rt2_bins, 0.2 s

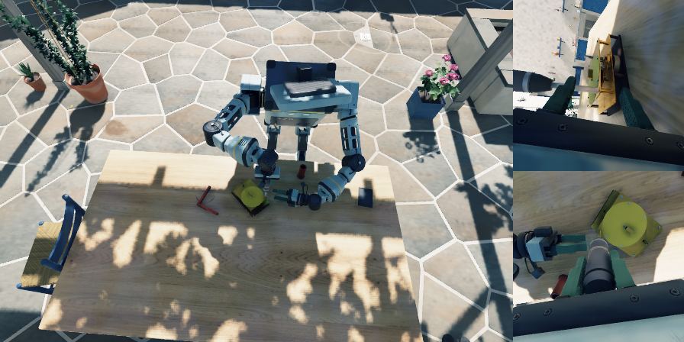R 532 -137 1001, 0 1 -100, 0 -100 -1, 34. L 516 -83 838, -22 -96 -17, 4 16 -99, 66. Base. Camera 1157 -151 2187, -50 -3 -86, -6 100 0

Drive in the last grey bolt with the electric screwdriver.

0 128 128 128 128 128 128 199 128 128 128 128 128 128 102 128 128 128
